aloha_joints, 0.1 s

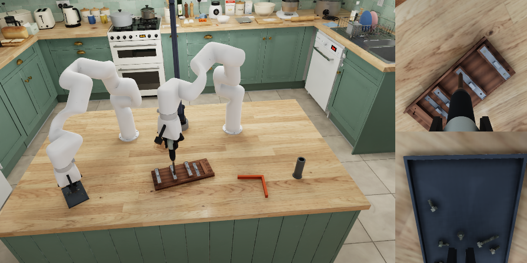R joints -8 23 -15 119 -2 44 -52, 502 -538 47, -14 -8 -99, 51 -86 0, 8. L joints 40 16 1 93 0 71 11, 486 -35 256, 2 -1 -100, -49 -87 0, 34. Camera 1444 44 1028, -80 4 -60, 7 100 -3
[0.695, 0.277, 0.016, 1.614, -0.003, 1.232, 0.200, 0.38, -0.135, 0.409, -0.270, 2.075, -0.033, 0.771, -0.902, 0.09]

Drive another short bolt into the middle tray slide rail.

[0.695, 0.277, 0.016, 1.612, -0.003, 1.234, 0.200, 0.00, -0.135, 0.415, -0.269, 2.082, -0.034, 0.755, -0.903, 0.10]
